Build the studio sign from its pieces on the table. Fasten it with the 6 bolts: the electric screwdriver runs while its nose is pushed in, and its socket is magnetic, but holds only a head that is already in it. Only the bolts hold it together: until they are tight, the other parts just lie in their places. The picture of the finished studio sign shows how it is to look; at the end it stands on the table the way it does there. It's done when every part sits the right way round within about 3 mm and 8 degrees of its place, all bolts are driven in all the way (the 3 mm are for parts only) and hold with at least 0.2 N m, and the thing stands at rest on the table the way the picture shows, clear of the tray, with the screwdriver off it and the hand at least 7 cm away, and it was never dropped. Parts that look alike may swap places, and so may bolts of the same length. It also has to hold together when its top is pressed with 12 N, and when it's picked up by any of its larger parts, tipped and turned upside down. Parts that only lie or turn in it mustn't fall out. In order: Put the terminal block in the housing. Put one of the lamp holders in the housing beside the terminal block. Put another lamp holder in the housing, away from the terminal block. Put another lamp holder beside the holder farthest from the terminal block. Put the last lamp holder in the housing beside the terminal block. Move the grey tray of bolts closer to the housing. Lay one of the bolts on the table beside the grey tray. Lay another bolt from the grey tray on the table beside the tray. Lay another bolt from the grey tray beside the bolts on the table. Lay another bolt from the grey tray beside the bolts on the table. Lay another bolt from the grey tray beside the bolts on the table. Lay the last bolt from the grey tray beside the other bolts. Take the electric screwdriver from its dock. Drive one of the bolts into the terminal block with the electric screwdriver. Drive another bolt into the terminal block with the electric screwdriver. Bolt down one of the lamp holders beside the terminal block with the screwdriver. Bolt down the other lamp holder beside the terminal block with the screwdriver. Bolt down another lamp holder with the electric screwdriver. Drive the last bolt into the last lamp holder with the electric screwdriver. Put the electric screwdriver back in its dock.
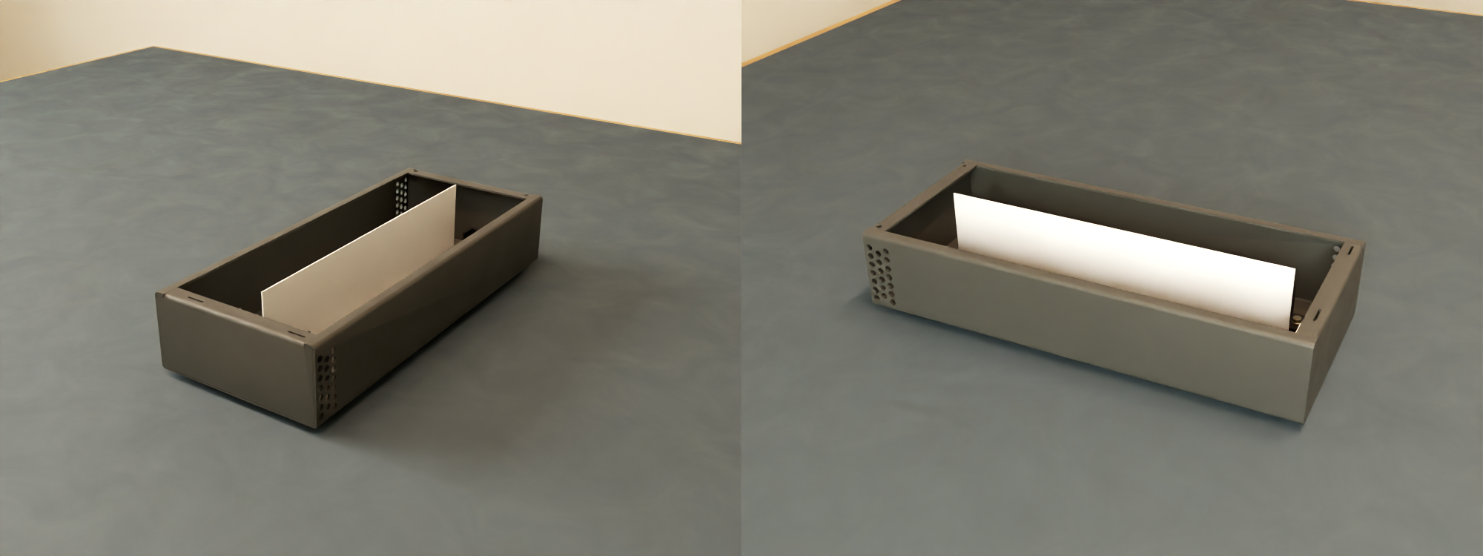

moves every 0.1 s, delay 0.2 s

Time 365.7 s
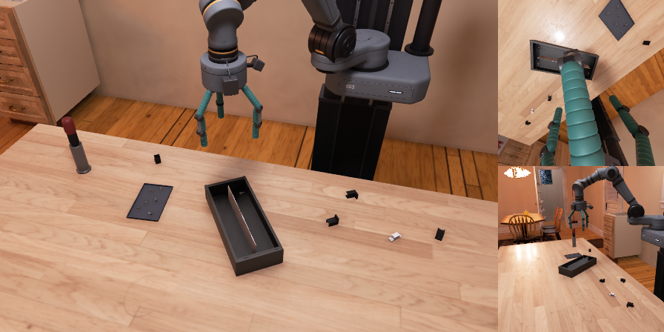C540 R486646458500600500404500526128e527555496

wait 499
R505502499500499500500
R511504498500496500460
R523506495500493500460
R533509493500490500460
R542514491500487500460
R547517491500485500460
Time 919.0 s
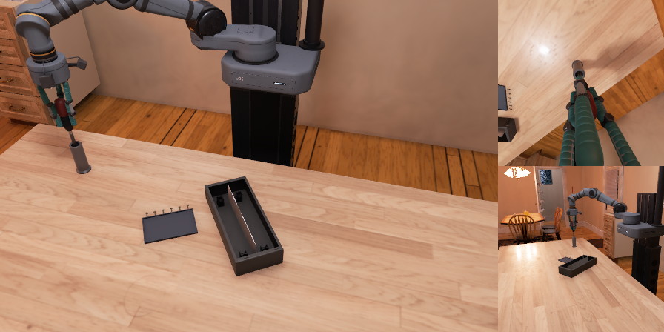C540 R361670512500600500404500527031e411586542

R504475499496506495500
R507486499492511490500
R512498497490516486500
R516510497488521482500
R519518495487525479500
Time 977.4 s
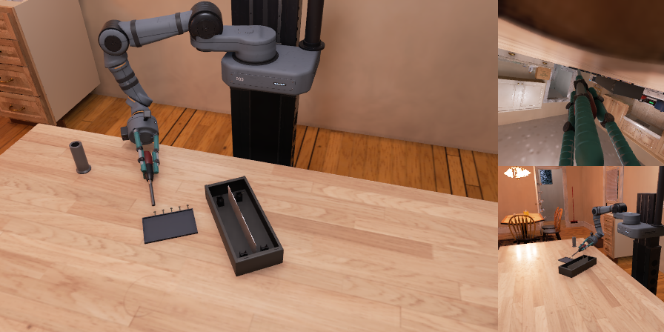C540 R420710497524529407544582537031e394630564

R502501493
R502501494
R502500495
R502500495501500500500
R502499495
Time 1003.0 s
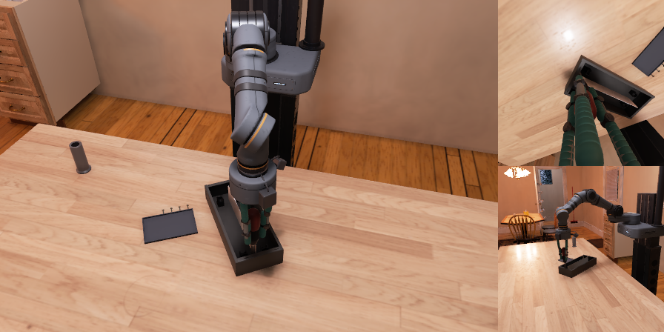C540 R501687414500600499400500501031e499588468

Re504500498
hold
R501505499
R500503499
R500499500
R499494500
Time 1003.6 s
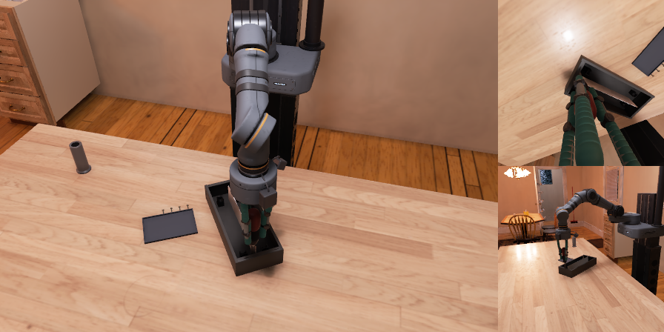C540 R501687414500600499400500500031e500588468

R499488500
R499480500
R499478501
R500481501
R501487500
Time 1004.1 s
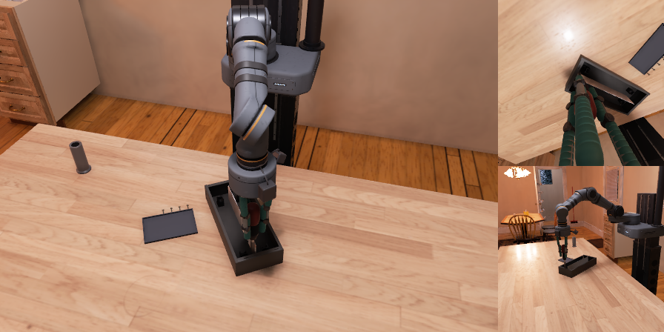C540 R501681414500600499400500500031e499585469

R501492500
hold
R500498501
hold
hold
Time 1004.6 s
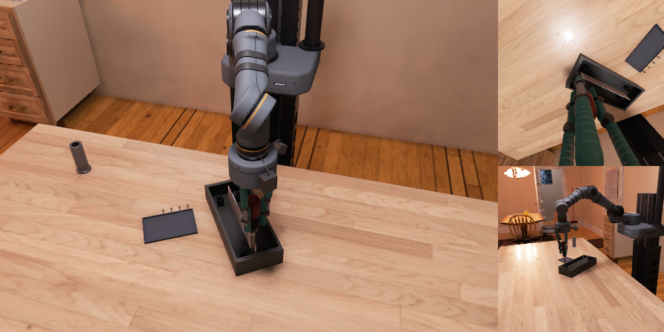C540 R501676414500600499400500500031e500582471

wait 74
R500497500
R500493500
R500487500
R499479502500501500500
R495476506499504498500
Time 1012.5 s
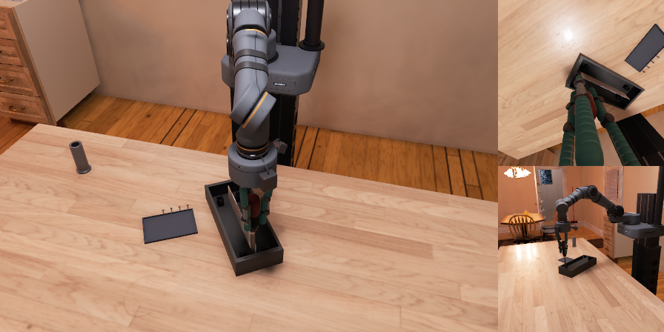C540 R501675414500600499400500500031e500581471

R489477511497507496500
R480482517495513493500
R473489523494518490500
R466496529494522488500
R461501534494525486500
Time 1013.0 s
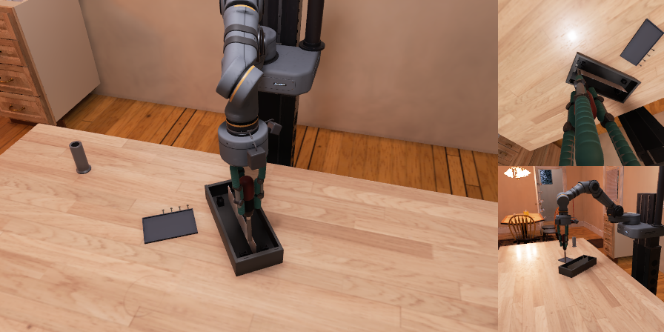C540 R495664419507599492401508515031e491569483

R459504537494527484500
R461507538495528482500
R462509538497528481500
R461511538498527481500
R461513537498527480500
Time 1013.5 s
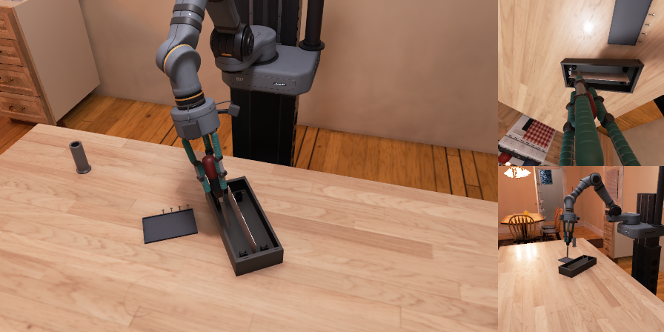C540 R477666436524594474422534552032e474560499

R463516538499528479500
R465517538499529479500
R467519539499529478500
R468520539499528478500
R468520538500528477500
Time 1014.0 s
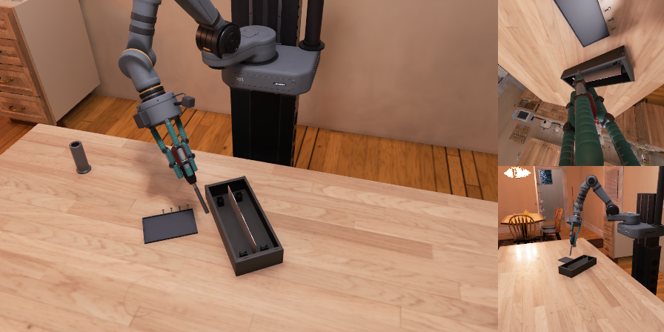C540 R457674456538580454475557578032e448563511

R470522539500528476500
R472524541499528476500
R474526541498527476500
R476527539497525475500
R478529537496524475500
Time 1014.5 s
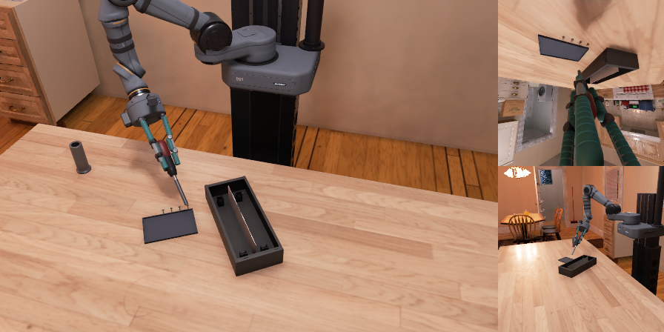C540 R441686477539561431542555573032e414582529

R477531537496523475500
R479531533496519477500
R483528526496515481500
R489523515497511486500
R494517505499507491500
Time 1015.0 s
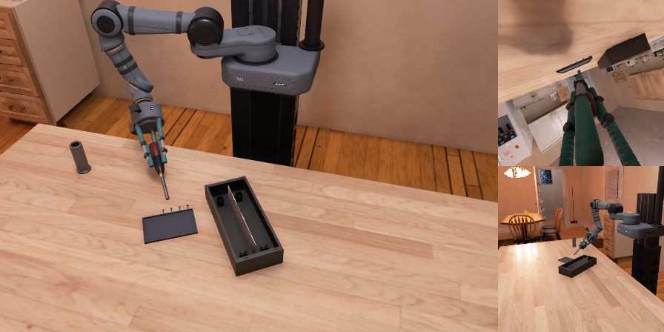C540 R428703498528536411589525538032e394622566

R499512499500503496500
R501508497
R501503497
hold
R500500500
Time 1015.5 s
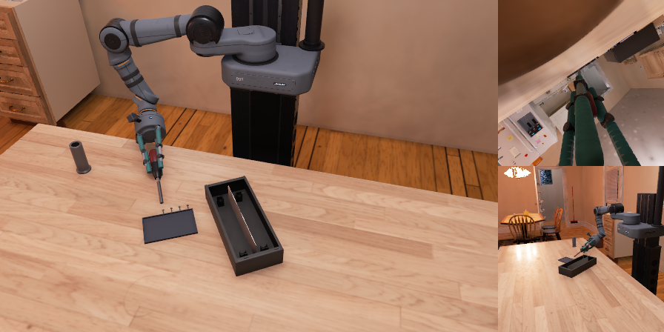C540 R426711500524531408594515530032e394631569

hold
hold
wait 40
R501499499
R501500497
R502500494
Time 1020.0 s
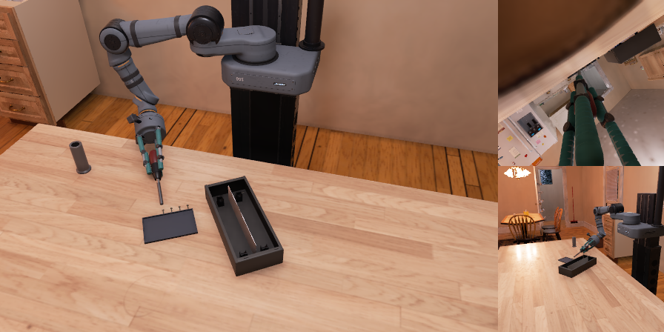C540 R426711499524531408594515530032e394630569

R503500492
R503500491
R502500492
R502500493
R502500494
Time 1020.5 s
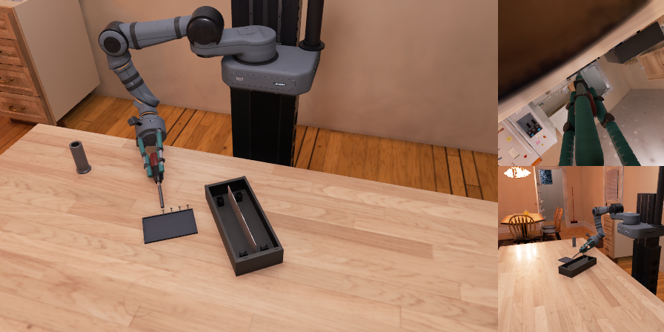C540 R427711496524531408594515530032e395631564

R501500494
R501501495
R501501495
R501500497
R501499497
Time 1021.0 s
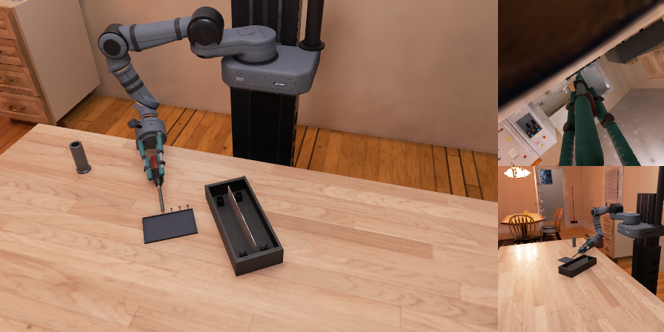C540 R428711493524530408594515530032e395632561

R500500497
R500500497
hold
R501500497
hold
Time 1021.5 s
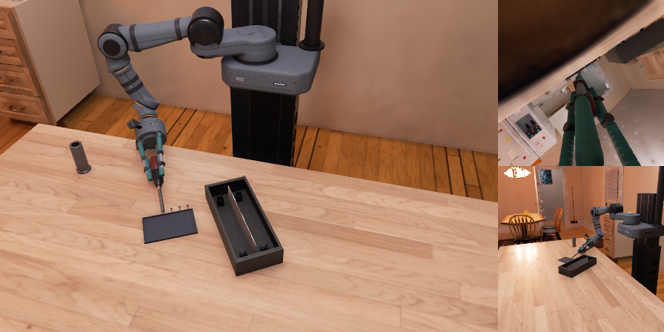C540 R428711492524531408594515530032e395631560

R501499498
R500499500
R499498504
R498498509
R497498512
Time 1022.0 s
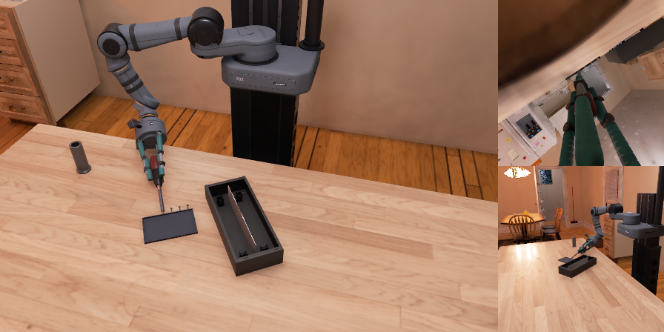C540 R428711492524531408594515530032e395631561

R498498511
R498499507
R499499503
hold
hold
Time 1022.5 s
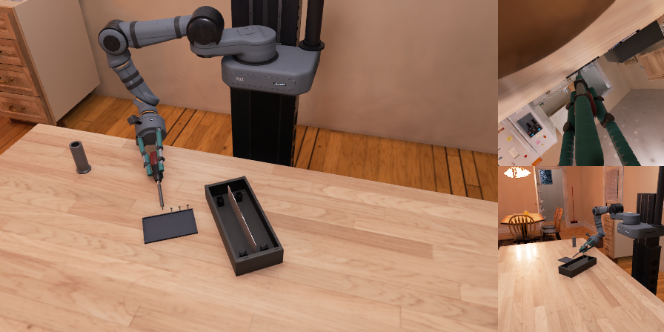C540 R426710497524531408594515530032e394630566

hold
hold
hold
hold
hold
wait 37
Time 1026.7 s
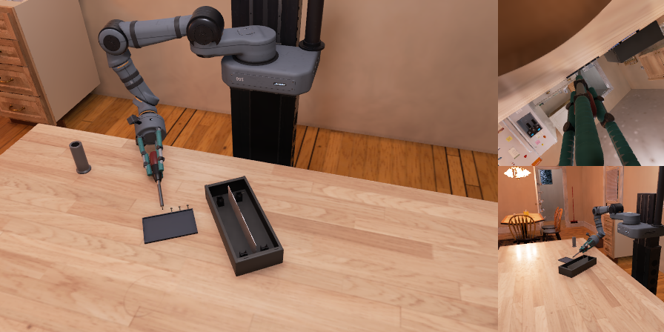C540 R426710497524531408594515530032e394630566

hold
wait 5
R501498500
R501495500
R503489497501498503500
R507482491502494507500
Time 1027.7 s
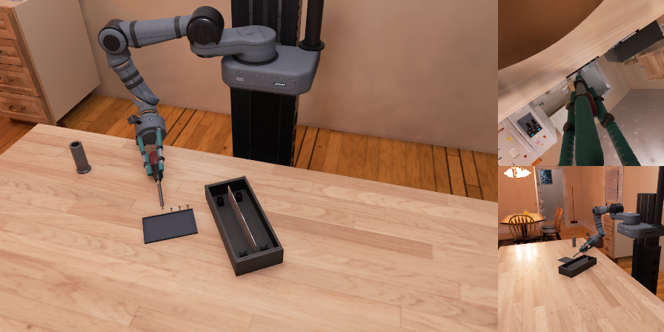C540 R427709497524531408594515530032e394629566

R512476482504490512500
R516470473505485518500
R520467467506480522500
R522467463505477524500
R523468461504475524500
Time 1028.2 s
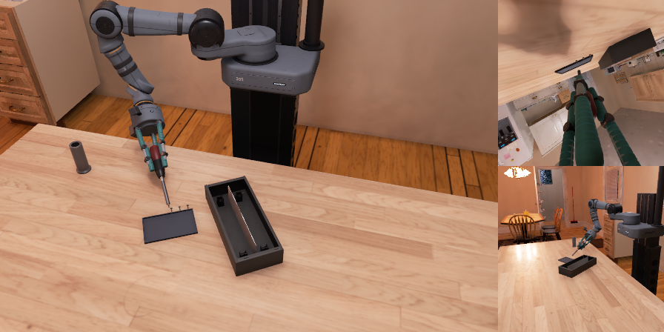C540 R432698488531544416582532547031e396611553

R524469460504474524500
R525470460503473524500
R528471460502472524500
R530473460501471523500
R531475460501471522500
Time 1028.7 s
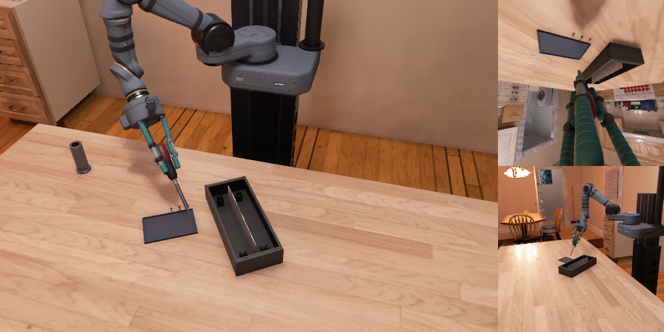C540 R446680465541571442523554581031e430571517

R532478461501472522500
R534481462501472521500
R536484461502472521500
R536485461503473520500
R537487461504473519500
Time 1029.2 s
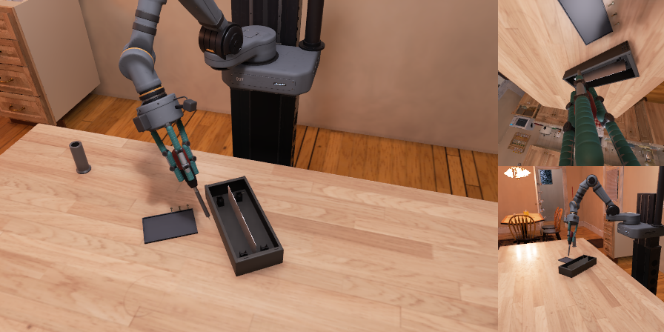C540 R462670446535587464463548579032e455562507

R538490461504473519500
R539493462505474518500
R541496465507475516500
R539501469507477514500
R534507473507480512500
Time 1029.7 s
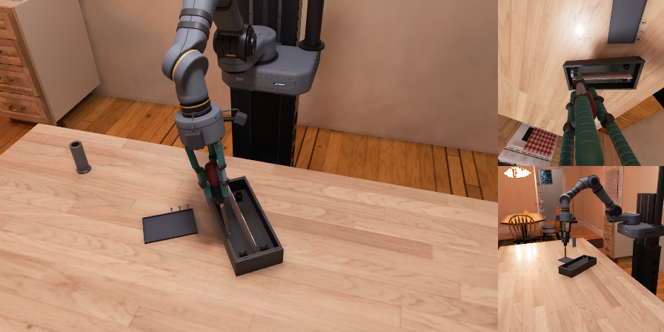C540 R485664424513599489414517548032e484567486

R525514480505485508500
R514522487503492505500
R505525493501496502500
R501523498
R500518500
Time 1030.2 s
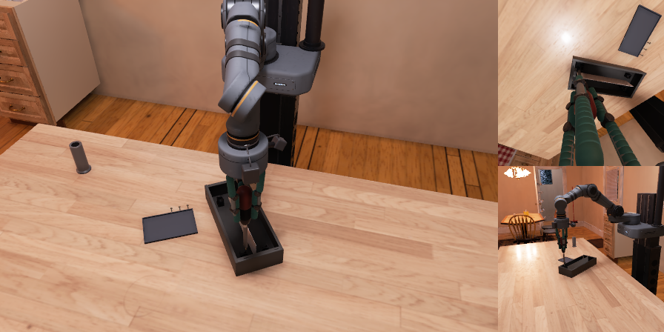C540 R497673414499600500404500527032e497582471

R500511500
R500506500
hold
hold
hold
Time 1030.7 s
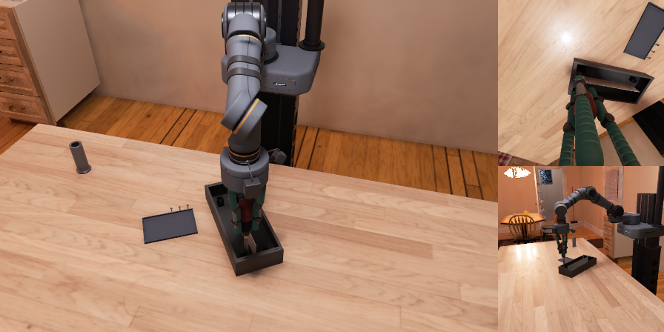C540 R497679414500600499404500526032e497584470

hold
hold
hold
R500499501
hold
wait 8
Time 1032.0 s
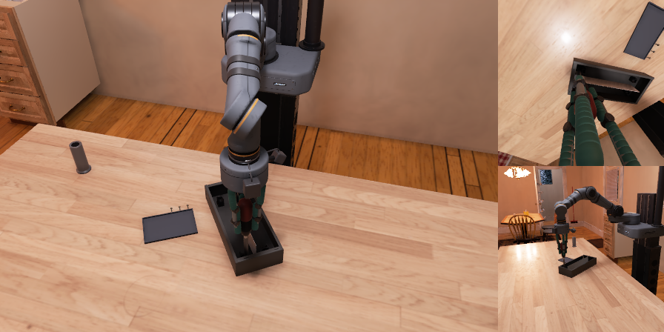C540 R497679414500600499404500527032e497584470

hold
hold
hold
hold
hold
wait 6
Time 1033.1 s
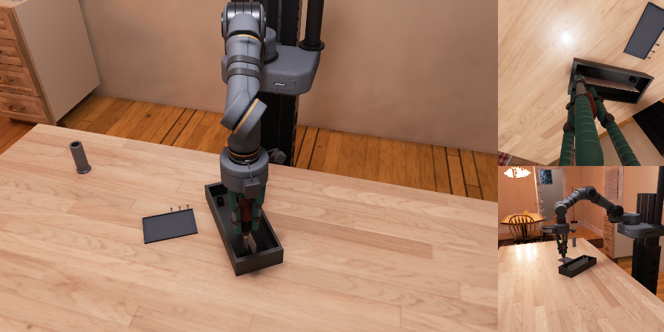C540 R497679414500600499404500527032e497584470

hold
hold
hold
hold
hold
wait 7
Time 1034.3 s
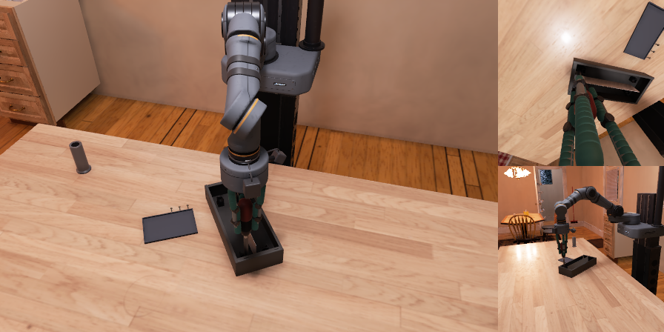C540 R497679414500600499404500527032e497584470

hold
hold
hold
hold
hold
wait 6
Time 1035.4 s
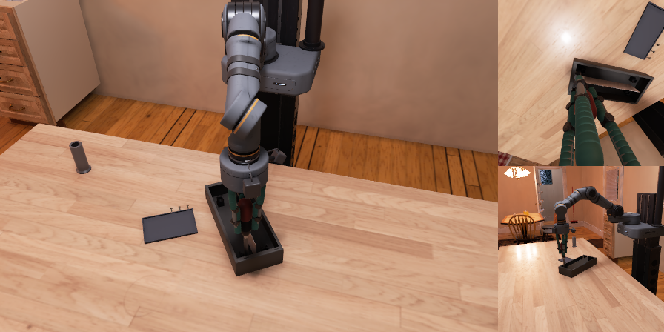C540 R497679414500600499404500527032e497584470

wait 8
R500500500
R499501501
R499503501
R499503502
R499504502
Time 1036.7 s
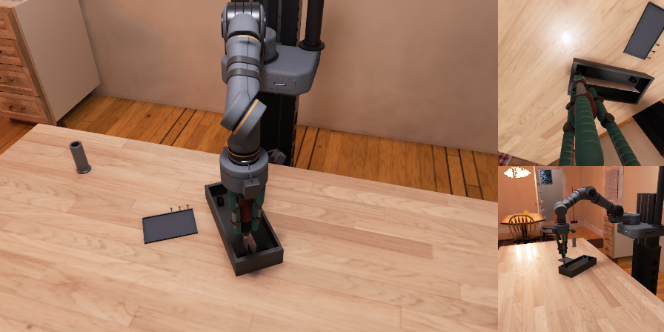C540 R497680414500600499404500527032e497584470

R499504502
R499504501
R500503500
R501503500
R501503500
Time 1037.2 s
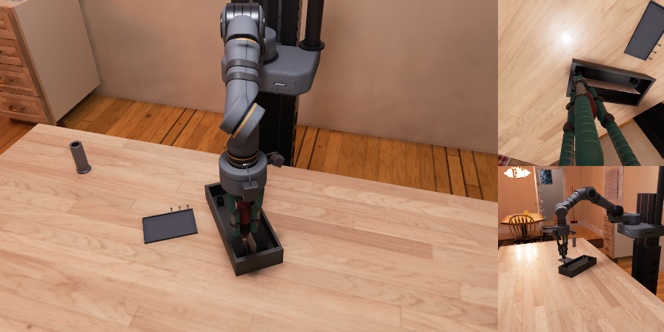C540 R496682415500600499404500527032e496584470

R500503500
R499503500
R500499500
R500499500
hold
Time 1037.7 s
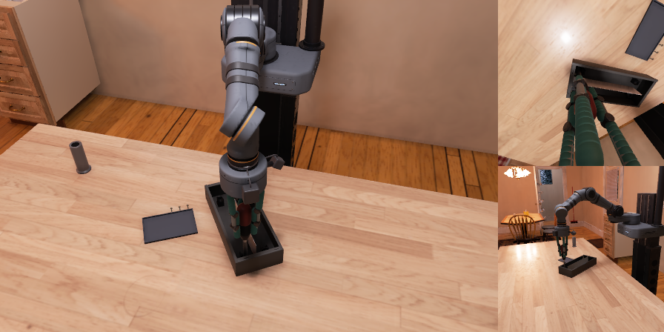C540 R496684415500600499404500527032e496585469

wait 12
R499499500
R499500500
R499501501
hold
hold
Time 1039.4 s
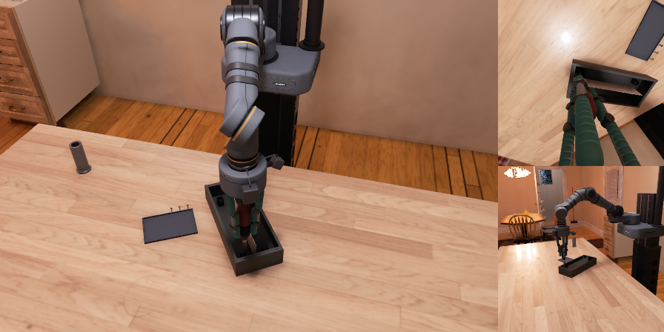C540 R496684415500600499404500527032e496585469

R500501501
R499501502
hold
R499501502
hold
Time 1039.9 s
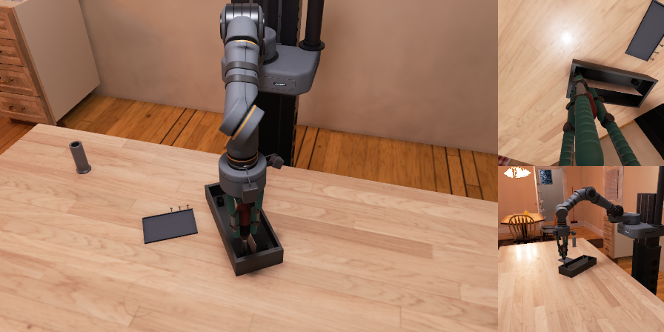C540 R496684415500600498404501527032e496584470

R500500500
R501499499
hold
hold
hold
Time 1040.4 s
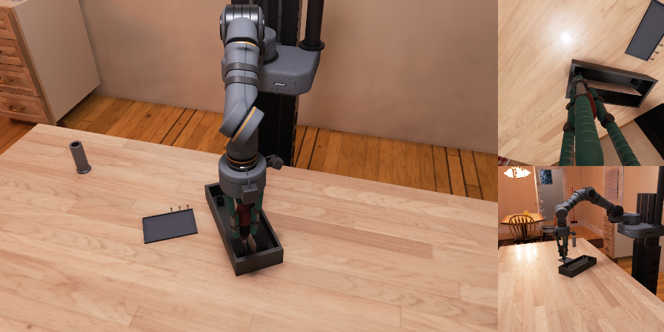C540 R496684415500600499404500527032e496585469

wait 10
R500500500
R500501500
R500502500
R501503500
R501503501
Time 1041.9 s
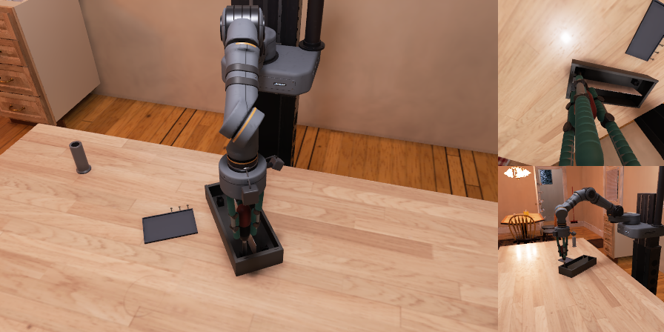C540 R496685415500600499404500527032e496585469

R500499500
R500499500
hold
hold
hold
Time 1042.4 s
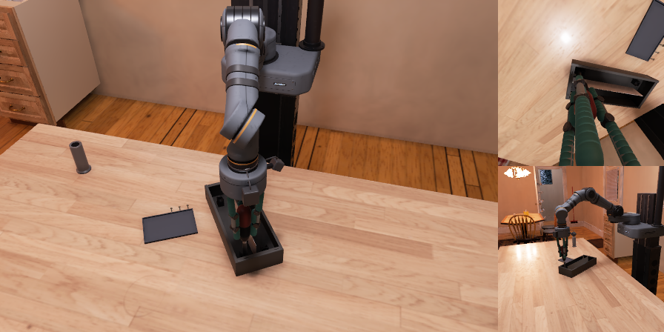C540 R496685415500600499404500527032e496585469

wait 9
R500500500
R500502500
R500504500
R500506500
hold
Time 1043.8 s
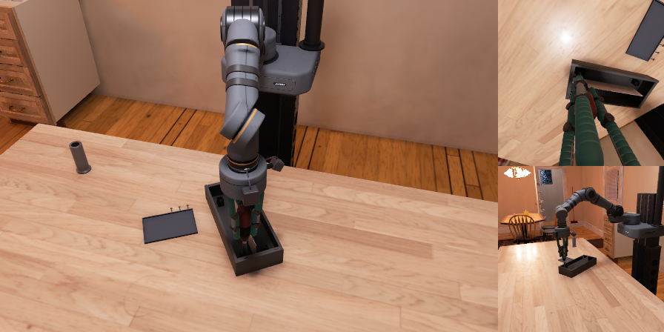C540 R496685415500600499404500527032e496586469

hold
R500504500
R501505500
R501506500
hold
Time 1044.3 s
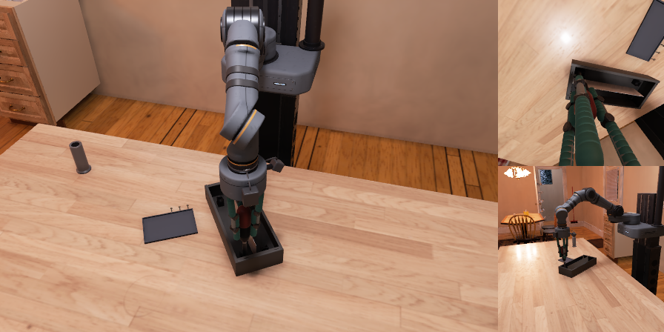C540 R496686415500600499404500527032e496586469

hold
R500505500
hold
R500505500
R500506500
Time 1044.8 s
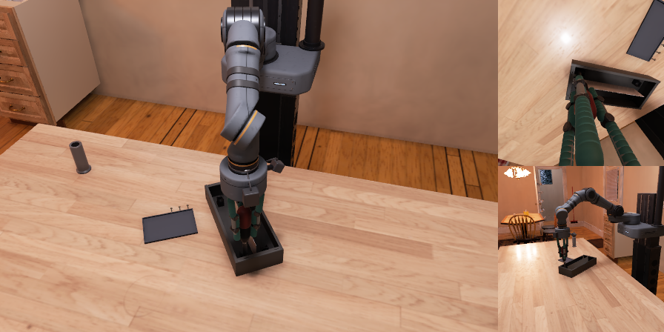C540 R496686415500600499404500527032e496586469

hold
hold
hold
hold
R500506500
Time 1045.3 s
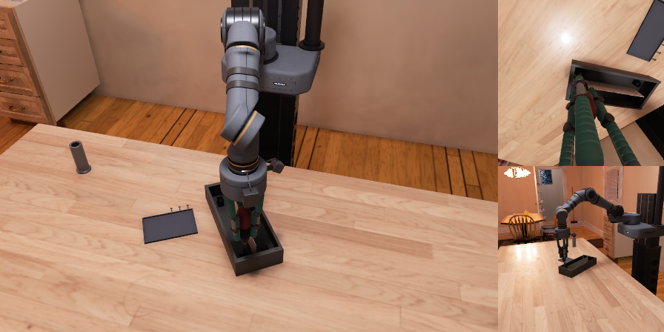C540 R496687415500600499404500527032e496586468

hold
hold
hold
R500506500
hold
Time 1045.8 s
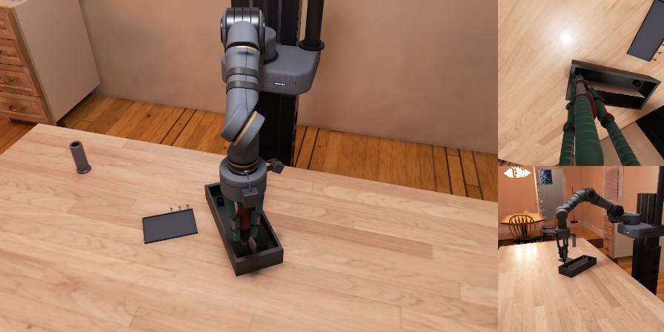C540 R496687415500600499404500527032e496586468

hold
hold
R500506500
hold
hold
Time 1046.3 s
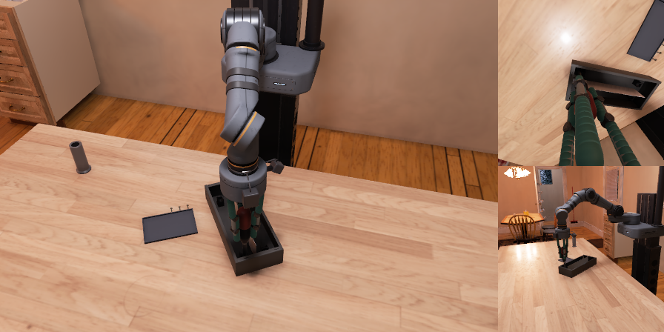C540 R496687415500600499404500527032e496586468

R500506500
hold
R500506500
hold
hold
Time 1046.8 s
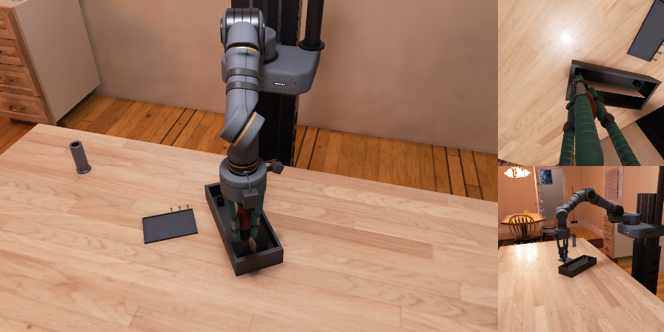C540 R496687415500600499403500526031e496587468

hold
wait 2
R500507499
hold
R500506500
hold
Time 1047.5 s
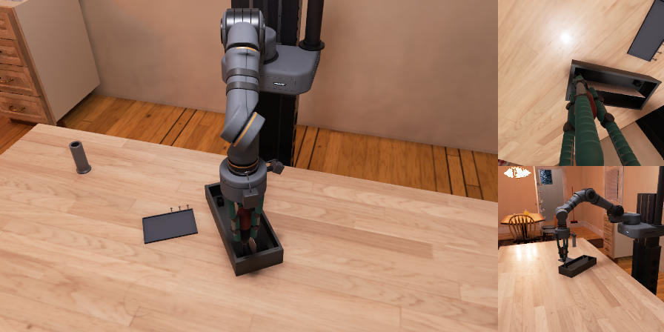C540 R496687415500600499404500527031e496587468

hold
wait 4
R500505499
R500504499
R500501499
R500497499
